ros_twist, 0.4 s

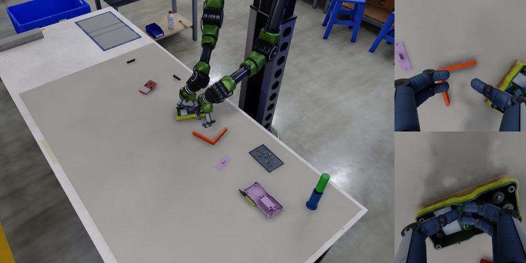R 487 40 779, -8 -3 -100, -74 68 4, 1, tips 0 -10 130, 12 11 131, -12 6 130. L 544 235 866, 18 3 -98, -1 -100 -3, 34, tips 0 26 130, 12 -25 130, -12 -25 131. Base. Camera 1230 1131 1995, -41 -56 -73, -81 59 0

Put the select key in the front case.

right_twist: {linear: {x: 0.000, y: 0.001, z: -0.007}, angular: {x: 0.00, y: 0.00, z: 0.00}}
right_gripper: {position: 0.000}
right_thumb: {thumb_x: 0.000, thumb_y: 0.000, thumb_z: 0.000}
right_index: {index_x: 0.000, index_y: 0.000, index_z: 0.000}
right_middle: {middle_x: 0.000, middle_y: 0.000, middle_z: 0.000}
left_twist: {linear: {x: 0.000, y: 0.000, z: 0.000}, angular: {x: 0.00, y: 0.00, z: 0.00}}
left_gripper: {position: 0.034}
left_thumb: {thumb_x: 0.000, thumb_y: 0.000, thumb_z: 0.000}
left_index: {index_x: 0.000, index_y: 0.000, index_z: 0.000}
left_middle: {middle_x: 0.000, middle_y: 0.000, middle_z: 0.000}
cmd_vel: {linear: {x: 0.000, y: 0.000}, angular: {z: 0.000}}
